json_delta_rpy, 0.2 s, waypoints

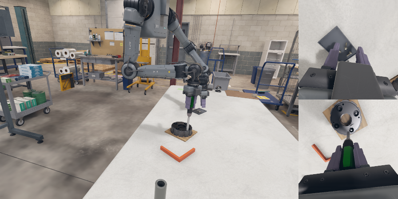R 372 -188 202, 0 0 -100, 60 80 0, 28. L 400 233 66, 15 -6 -99, 31 -95 10, 44. Base. Camera 525 -1080 549, -40 85 -34, 90 43 4

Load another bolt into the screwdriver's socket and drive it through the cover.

{"right": {"position": {"x": 0.0, "y": 0.0, "z": 11.0}, "rotation": {"roll": -0.3, "pitch": -0.2, "yaw": -0.1}, "grip": 0.00}, "left": {"position": {"x": 0.0, "y": -0.1, "z": 0.1}, "rotation": {"roll": -0.1, "pitch": 0.0, "yaw": 0.1}}, "base": {"forward": -0.1, "left": -0.2, "turn_left": 0.0}}
